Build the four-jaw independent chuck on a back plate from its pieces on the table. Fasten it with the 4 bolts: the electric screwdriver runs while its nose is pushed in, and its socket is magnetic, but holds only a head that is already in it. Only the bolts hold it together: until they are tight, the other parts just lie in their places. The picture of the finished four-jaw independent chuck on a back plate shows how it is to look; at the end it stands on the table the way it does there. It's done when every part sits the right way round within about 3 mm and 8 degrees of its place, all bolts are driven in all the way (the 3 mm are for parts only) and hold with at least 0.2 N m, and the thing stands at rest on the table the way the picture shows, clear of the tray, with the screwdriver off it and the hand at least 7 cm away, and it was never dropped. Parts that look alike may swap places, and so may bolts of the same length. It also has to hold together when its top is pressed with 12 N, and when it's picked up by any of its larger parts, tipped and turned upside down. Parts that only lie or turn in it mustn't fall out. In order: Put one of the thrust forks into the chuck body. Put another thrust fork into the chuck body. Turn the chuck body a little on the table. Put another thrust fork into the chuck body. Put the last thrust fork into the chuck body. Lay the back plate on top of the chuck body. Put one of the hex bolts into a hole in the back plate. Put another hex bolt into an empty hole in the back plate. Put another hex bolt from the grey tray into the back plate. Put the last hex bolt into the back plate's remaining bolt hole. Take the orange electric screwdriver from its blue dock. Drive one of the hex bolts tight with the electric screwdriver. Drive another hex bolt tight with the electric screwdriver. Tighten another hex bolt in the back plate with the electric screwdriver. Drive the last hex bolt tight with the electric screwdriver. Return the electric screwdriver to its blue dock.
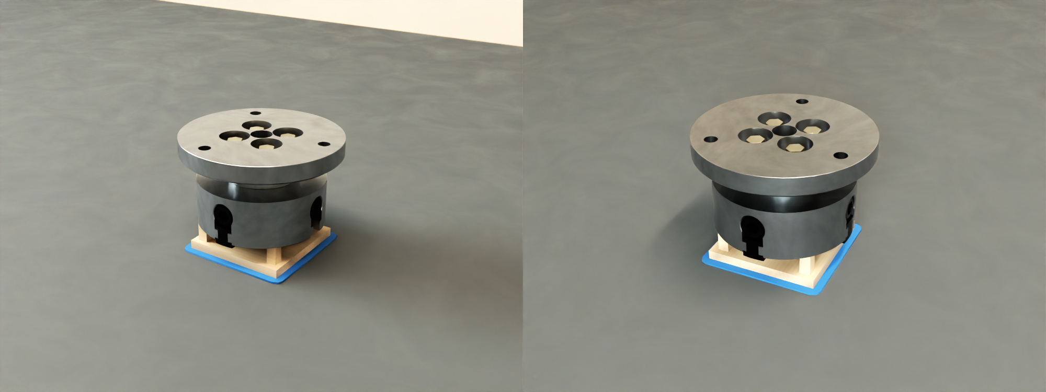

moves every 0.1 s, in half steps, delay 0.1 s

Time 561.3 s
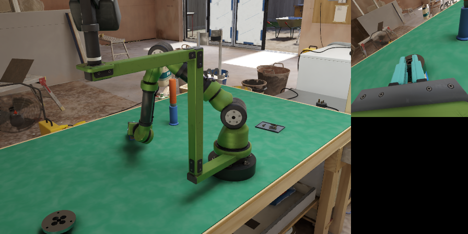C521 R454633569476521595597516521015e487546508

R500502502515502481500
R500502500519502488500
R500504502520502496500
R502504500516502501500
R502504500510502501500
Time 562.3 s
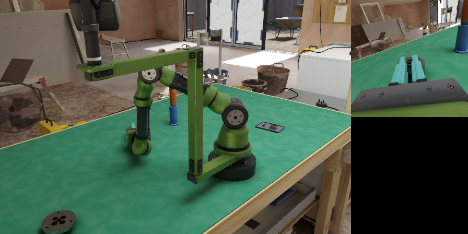C521 R454634568479503598598500521015e479556500

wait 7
R500498500
R500496500498502500521
hold
hold
hold
hold
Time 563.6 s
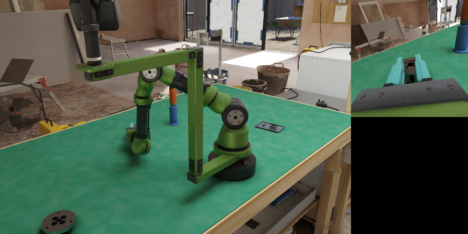C521 R454633568480504598598500520035e480555501

hold
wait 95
R502488500
R508474501500502500511
R533468507492510499500e531456516
R561468513484520497526
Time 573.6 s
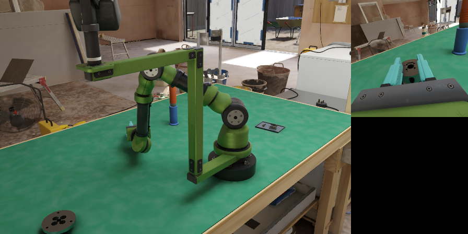C521 R455630568481504598598500519036e482553500

R586476519478530498500
R604488522474538498526
R610494522472540500500
R608494522470540504516
R608494524470540506500
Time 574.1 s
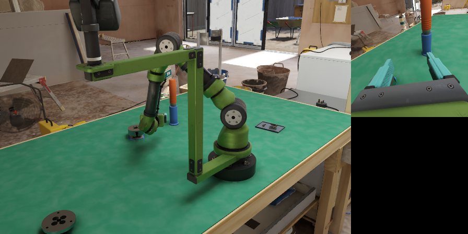C521 R479625573510525596600500490078e496537509

R608496524472540506500
R604498528473540508500
R601496532473540512500
R597492535475542514500
R593488537475540516500
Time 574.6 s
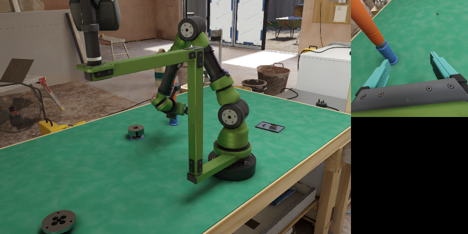C521 R508624581540552576589500454092e516526515

R588486543477540518500
R584486548479540520500
R581490556479538520500
R577492562482538521500
R575492562484538521500
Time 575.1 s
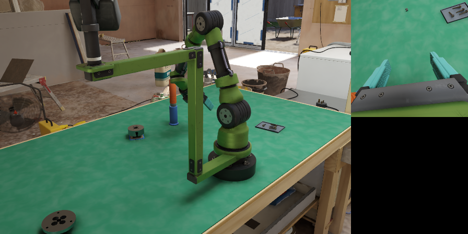C521 R533621594552573544564500424092e529523520

R577492562486536523500
R577490560488536525500
R575490558490538525500
R573490559492538525500
R573490559494536527500
